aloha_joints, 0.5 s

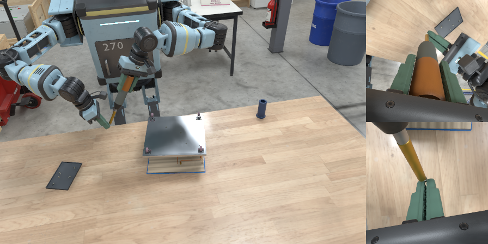R joints 96 40 -92 99 -83 64 -40, 473 -113 190, -3 41 -91, 100 8 0, 2. L joints 103 26 -77 100 -84 73 95, 463 -10 344, 4 -49 -87, 35 -81 47, 34. Torso joints 486. Base. Camera 1445 56 927, -77 12 -62, 18 98 -4
[1.796, 0.458, -1.352, 1.753, -1.470, 1.270, 1.661, 0.31, 1.669, 0.704, -1.610, 1.728, -1.446, 1.110, -0.698, 0.02, 0.486, 0.000, 0.000, 0.000]

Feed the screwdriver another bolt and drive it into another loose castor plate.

[1.786, 0.458, -1.354, 1.745, -1.475, 1.262, 1.651, 0.01, 1.671, 0.704, -1.609, 1.729, -1.444, 1.113, -0.698, 0.00, 0.486, 0.000, 0.000, 0.000]
